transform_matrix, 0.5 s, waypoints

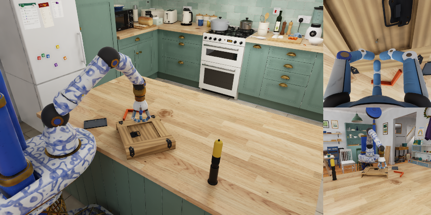R 544 -57 76, 0 0 -100, -22 98 0, 14, tips 0 -15 133, 13 7 133, -13 7 133. Base. Camera -385 -884 868, 71 51 -49, 58 -81 0
matrix: -0.975 -0.221 0.000 0.544 -0.221 0.975 0.001 -0.057 -0.001 0.001 -1.000 0.076; gripper: 0.014; thumb: 0.000 -0.015 0.133; index: 0.013 0.007 0.133; middle: -0.013 0.007 0.133
base: 0.000 0.000 0.000

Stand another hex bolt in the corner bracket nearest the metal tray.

matrix: -0.947 0.322 -0.001 0.547 0.322 0.947 -0.002 -0.069 0.001 -0.002 -1.000 0.075; thumb: 0.000 -0.015 0.132; index: 0.013 0.008 0.133
